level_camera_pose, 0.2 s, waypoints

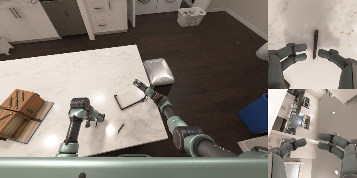R 1 599 463, -82 -31 49, -3 -82 -57, 22, tips 0 -20 130, 12 19 131, -12 19 131. L -245 761 261, 9 100 0, -100 9 2, 22, tips 0 20 130, 12 -19 131, -12 -19 130. Base. Head 0 56. Camera 785, 0 83 56, 100 0 0
R500650366418469549497418443022t500500500i500500500m500500500 L439690315509600500400509502022t500500500i500500500m500500500 B500500500 E500500

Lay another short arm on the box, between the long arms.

L438691315509600500400509502022t500499500i500499500m500499500
